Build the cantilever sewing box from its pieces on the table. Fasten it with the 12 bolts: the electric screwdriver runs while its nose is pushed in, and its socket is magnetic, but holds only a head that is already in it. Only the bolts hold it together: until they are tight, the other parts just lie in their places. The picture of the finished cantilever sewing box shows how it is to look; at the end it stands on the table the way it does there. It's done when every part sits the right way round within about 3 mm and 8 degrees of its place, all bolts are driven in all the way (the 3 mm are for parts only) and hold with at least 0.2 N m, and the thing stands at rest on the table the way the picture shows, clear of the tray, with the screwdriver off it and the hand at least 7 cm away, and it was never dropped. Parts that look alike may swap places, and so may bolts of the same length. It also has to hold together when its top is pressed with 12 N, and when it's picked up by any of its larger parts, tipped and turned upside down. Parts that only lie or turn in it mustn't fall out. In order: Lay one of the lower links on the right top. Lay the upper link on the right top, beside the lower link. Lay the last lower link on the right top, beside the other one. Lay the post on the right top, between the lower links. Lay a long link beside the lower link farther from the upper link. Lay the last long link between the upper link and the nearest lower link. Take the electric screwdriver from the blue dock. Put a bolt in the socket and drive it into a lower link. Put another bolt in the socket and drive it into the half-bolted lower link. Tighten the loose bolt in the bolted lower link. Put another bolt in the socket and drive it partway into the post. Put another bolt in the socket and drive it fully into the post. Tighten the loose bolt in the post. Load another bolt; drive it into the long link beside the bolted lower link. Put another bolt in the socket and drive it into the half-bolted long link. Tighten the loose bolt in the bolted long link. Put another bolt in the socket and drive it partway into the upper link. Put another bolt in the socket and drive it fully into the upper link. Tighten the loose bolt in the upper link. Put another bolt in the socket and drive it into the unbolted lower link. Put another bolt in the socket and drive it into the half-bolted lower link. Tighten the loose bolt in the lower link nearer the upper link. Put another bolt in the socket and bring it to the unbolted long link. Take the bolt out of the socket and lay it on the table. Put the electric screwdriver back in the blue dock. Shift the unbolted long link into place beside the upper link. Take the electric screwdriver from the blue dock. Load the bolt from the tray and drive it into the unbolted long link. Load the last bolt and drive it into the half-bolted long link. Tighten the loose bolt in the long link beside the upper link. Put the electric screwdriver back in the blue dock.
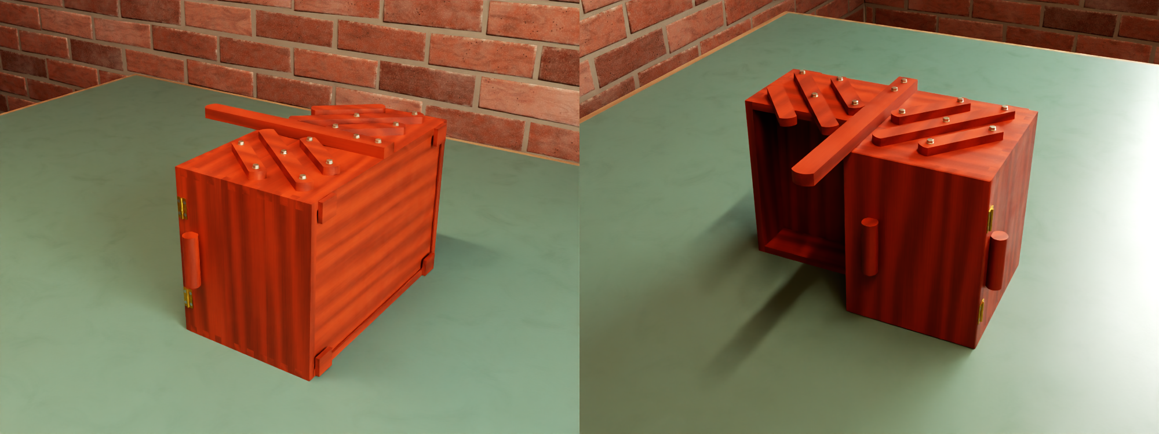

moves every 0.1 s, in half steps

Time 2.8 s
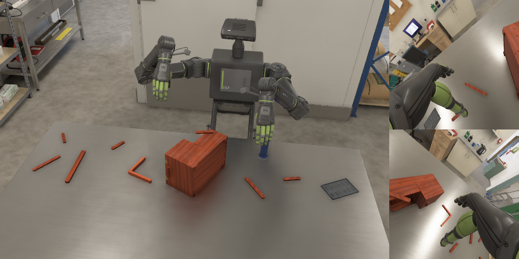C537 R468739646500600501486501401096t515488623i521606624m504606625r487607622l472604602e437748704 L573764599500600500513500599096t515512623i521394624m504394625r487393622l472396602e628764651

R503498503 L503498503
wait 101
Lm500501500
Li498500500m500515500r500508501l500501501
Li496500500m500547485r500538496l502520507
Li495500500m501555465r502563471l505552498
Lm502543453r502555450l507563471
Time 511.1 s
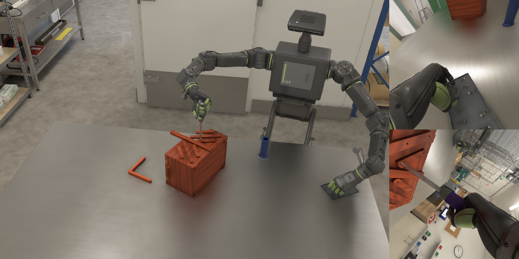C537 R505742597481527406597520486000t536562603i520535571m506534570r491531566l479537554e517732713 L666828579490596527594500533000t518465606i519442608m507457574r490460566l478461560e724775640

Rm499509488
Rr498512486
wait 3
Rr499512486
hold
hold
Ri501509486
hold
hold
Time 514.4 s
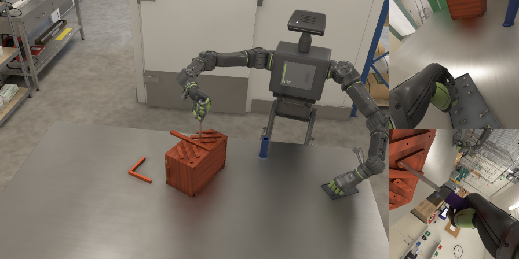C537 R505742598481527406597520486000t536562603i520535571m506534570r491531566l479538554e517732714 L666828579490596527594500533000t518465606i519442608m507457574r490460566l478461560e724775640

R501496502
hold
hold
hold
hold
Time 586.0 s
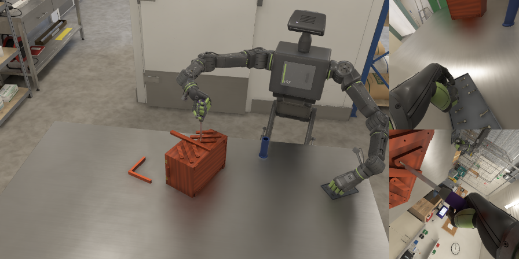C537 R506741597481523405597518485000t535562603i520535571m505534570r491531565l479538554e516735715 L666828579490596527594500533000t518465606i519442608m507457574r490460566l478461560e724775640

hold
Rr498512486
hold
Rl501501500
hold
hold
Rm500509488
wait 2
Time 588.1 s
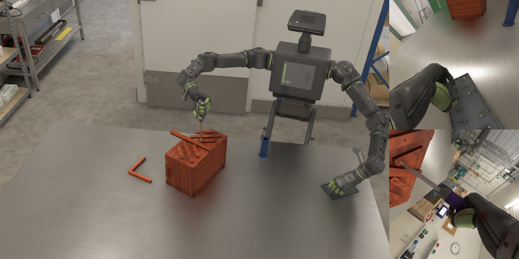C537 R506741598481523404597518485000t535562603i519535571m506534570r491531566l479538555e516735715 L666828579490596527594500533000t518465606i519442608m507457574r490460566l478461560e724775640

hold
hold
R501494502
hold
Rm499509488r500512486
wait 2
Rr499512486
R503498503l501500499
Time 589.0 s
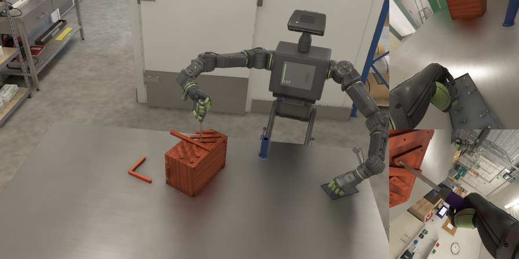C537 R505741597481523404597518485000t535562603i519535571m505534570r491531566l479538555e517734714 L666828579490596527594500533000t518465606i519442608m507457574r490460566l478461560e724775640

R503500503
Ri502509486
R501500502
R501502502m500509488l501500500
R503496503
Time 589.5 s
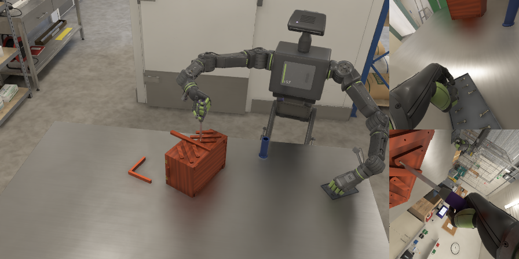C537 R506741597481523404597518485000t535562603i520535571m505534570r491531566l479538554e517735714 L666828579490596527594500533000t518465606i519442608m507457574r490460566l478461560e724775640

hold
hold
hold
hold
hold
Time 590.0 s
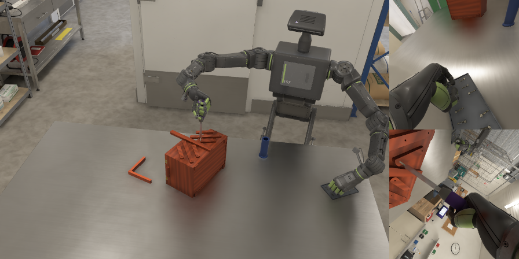C537 R506741597481523405597518485000t535562603i520535571m505534570r491531566l479538554e516735715 L666828579490596527594500533000t518465606i519442608m507457574r490460566l478461560e724775640

Rr498512486
hold
hold
Rm501509488
hold
Rr499512486l501500501
hold
Ri501509486
hold
Rm500509488
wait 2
Rl501501500
Rm499509488
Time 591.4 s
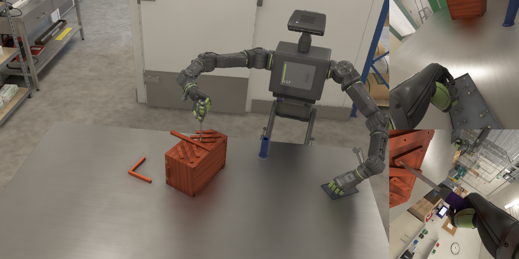C537 R506741597481523404597518485000t535562603i519535571m506534570r491531565l479538555e516735715 L666828579490596527594500533000t518465606i519442608m507457574r490460566l478461560e724775640

hold
hold
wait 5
R503492503m500509488
Rl500499500
hold
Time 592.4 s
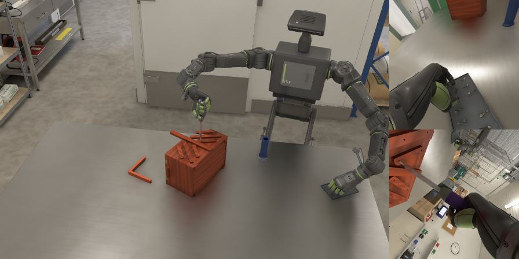C537 R506740597481523404597518485000t535562603i519535571m505534570r491531565l479538555e517734715 L666828579490596527594500533000t518465606i519442608m507457574r490460566l478461560e724775640

hold
hold
R501498502m501509488
Rr500512486l501500499
R503500503i502509487
hold
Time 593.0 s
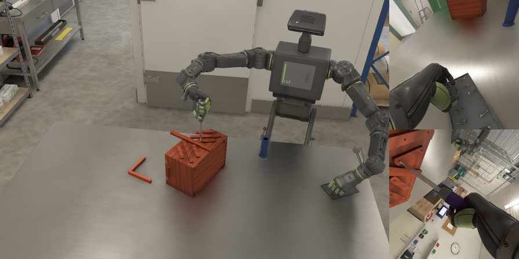C537 R506741597481523404597518485000t535562603i520535571m506534570r491531565l478537554e517735714 L666828579490596527594500533000t518465606i519442608m507457574r490460566l478461560e724775640

R501500504
R501500504r499512486
R503496503l501501500
hold
R501496502m499510489
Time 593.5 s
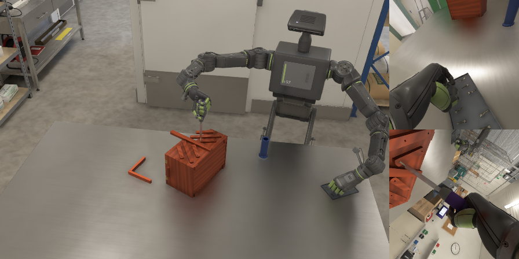C537 R506741598481523405597518485000t535562603i520535571m506534570r491531565l479538554e516735715 L666828579490596527594500533000t518465606i519442608m507457574r490460566l478461560e724775640

hold
Rr498512486
Rm500509488
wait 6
Rr499512487l501500501
hold
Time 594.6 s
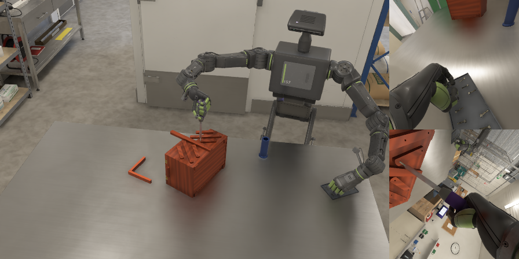C537 R505741598481523404597518485000t535562603i520535571m505534570r491531565l479538554e516735715 L666828579490596527594500533000t518465606i519442608m507457574r490460566l478461560e724775640

hold
Ri501509486
Rl501500500
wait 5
Rr499512486
hold
hold
hold
hold
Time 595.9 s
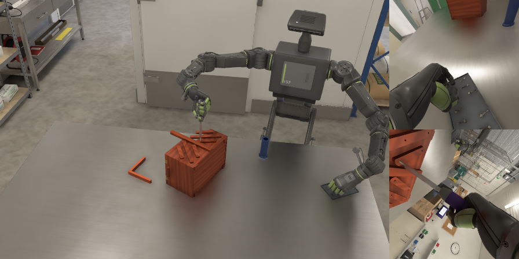C537 R505741598481523404597518485000t535562603i519535571m505534570r491531566l479538555e516735715 L666828579490596527594500533000t518465606i519442608m507457574r490460566l478461560e724775640

R504494502l501500499
R503492500
Ri502509486m500509487
hold
R504498502l501500500
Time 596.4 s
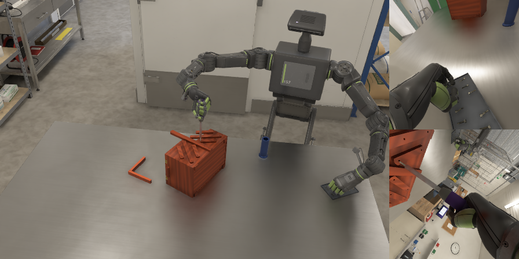C537 R505740597481523404597518485000t535562603i520535571m505534570r491531565l479538554e517734714 L666828579490596527594500533000t518465606i519442608m507457574r490460566l478461560e724775640

hold
R503500503
hold
R503500503
R503500503
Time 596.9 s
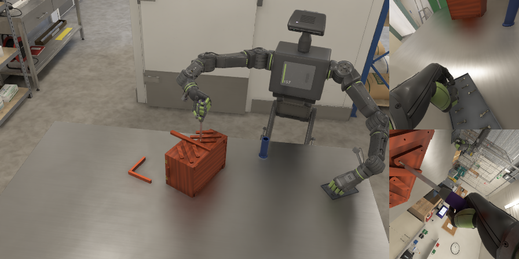C537 R506741597481523404597518485000t535562603i520535571m505534570r491531565l479538554e517735714 L666828579490596527594500533000t518465606i519442608m507457574r490460566l478461560e724775640

R503496503m500509488
hold
hold
hold
hold
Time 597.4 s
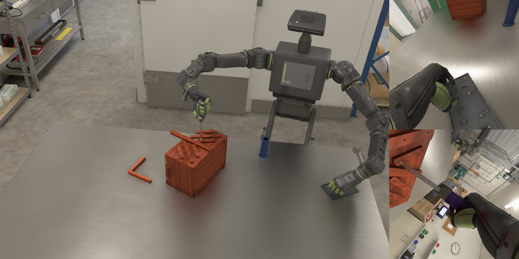C537 R506741597481523405597518485000t535562603i520535571m505534570r491531565l479538554e517735714 L666828579490596527594500533000t518465606i519442608m507457574r490460566l478461560e724775640

hold
Rl501501501
hold
hold
hold
Rl501500500
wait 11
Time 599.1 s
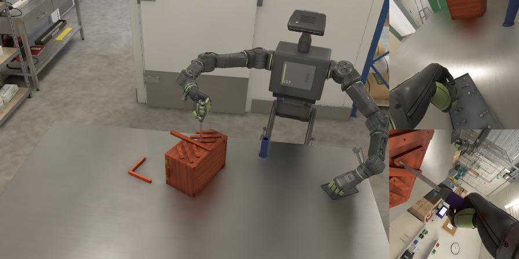C537 R506741597481523404597518485000t535562603i520535571m505534570r491531565l479538555e517735714 L666828579490596527594500533000t518465606i519442608m507457574r490460566l478461560e724775640

Rr500512486
Ri501509487
hold
Rr499512486
R503494503
R501490504
R503488510
R504486517l501499500
R505488519
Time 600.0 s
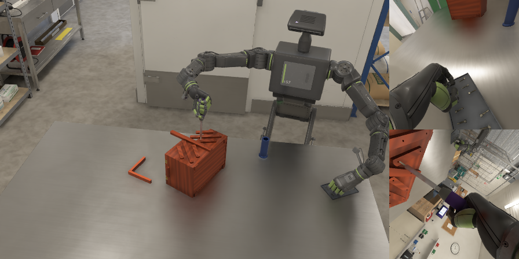C537 R506739599481523404597518485000t535562603i519535571m506534570r491531566l479538555e516734716 L666828579490596527594500533000t518465606i519442608m507457574r490460566l478461560e724775640

R504492515
R504496507
hold
Rr498512486l501501500
hold
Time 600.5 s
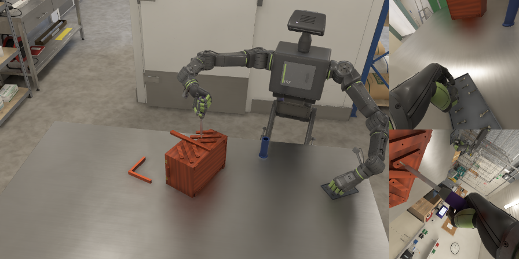C537 R506739600481523404597518485000t535562603i519535571m505534570r491531565l479538555e515734718 L666828579490596527594500533000t518465606i519442608m507457574r490460566l478461560e724775640

hold
hold
R503496503
hold
hold
hold
Rr499512486
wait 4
Rm500510489
Ri502509486
hold
Rl501500499
Rm500509488
hold
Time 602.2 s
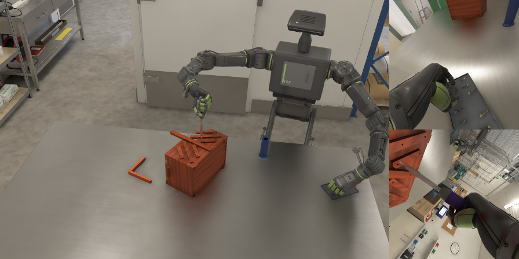C537 R506739600481523404597518485000t535562603i520535571m505534571r491531565l479538554e515734718 L666828579490596527594500533000t518465606i519442608m507457574r490460566l478461560e724775640

hold
hold
Rl501501500
hold
hold
Rr500512486
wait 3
R502500499r499512486
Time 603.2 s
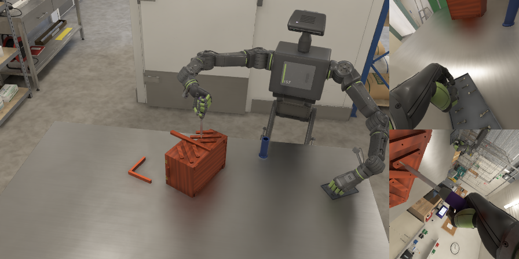C537 R506739600481523404597518485000t535562603i520535571m506534570r491531566l479538554e515734718 L666828579490596527594500533000t518465606i519442608m507457574r490460566l478461560e724775640

R501502494
R501502492l501500501
R499502493
R501500494
R500498497
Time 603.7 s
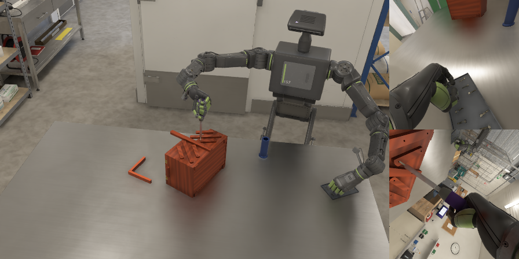C537 R506740598481523404597518485000t535562603i520535571m506534570r491531566l479538555e516734715 L666828579490596527594500533000t518465606i519442608m507457574r490460566l478461560e724775640

R503498500499500498500r498512486
R503500503l501500500
hold
R501500502
hold
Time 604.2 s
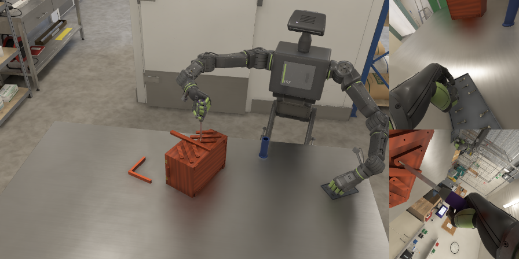C537 R506741598482522404597517485000t535562603i520535571m505534570r491531566l479538555e516735715 L666828579490596527594500533000t518465606i519442608m507457574r490460566l478461560e724775640

R503500503
R503502503m500509487
R501496502
hold
hold
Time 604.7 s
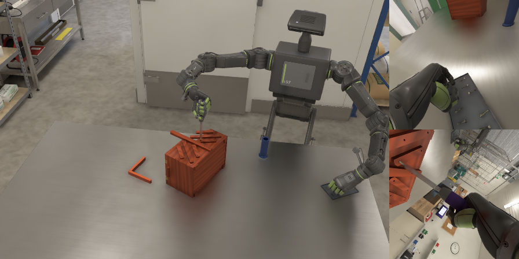C537 R506741597482523404597517485000t535562603i520535571m505534570r491531565l479538555e516735715 L666828579490596527594500533000t518465606i519442608m507457574r490460566l478461560e724775640

hold
Rr499512486
Ri501509487
R503496503m500509488
hold
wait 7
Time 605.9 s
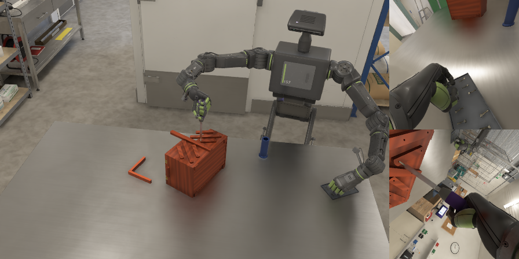C537 R506741598482522404597517485000t535562603i519535571m505534570r491531565l479538555e516735715 L666828579490596527594500533000t518465606i519442608m507457574r490460566l478461560e724775640

hold
Rr500512486
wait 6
Rr499512486l501499499
hold
Ri502509487
Rl501500500
Rr498512487
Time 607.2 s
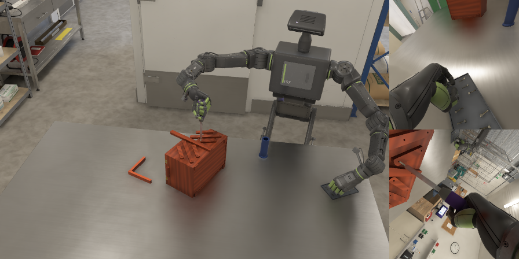C537 R506741598482522404597517485000t535562603i520535571m506534570r491531565l479537554e516735715 L666828579490596527594500533000t518465606i519442608m507457574r490460566l478461560e724775640

R503494503
R501492504l501501500
hold
hold
hold
R501498502
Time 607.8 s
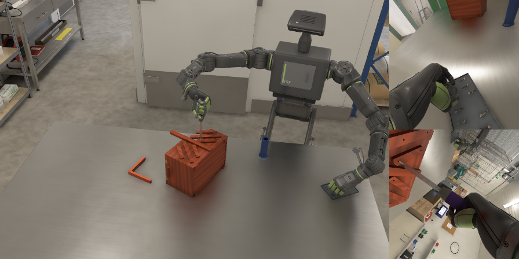C537 R505740598482522404597517485000t535562603i520535571m506534570r491531566l479538554e516735715 L666828579490596527594500533000t518465606i519442608m507457574r490460566l478461560e724775640

R501500502
hold
R503500503
Rr499512486
R501502504l500501501
